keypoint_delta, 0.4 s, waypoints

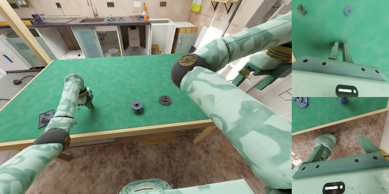R 376 246 269, 0 100 0, 99 0 11, 110. L -370 527 392, -2 100 0, -4 0 100, 15. Base. Camera 553, 0 74 67, 100 0 0

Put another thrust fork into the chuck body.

R500500500 L613470474414478514404480544 B500500500
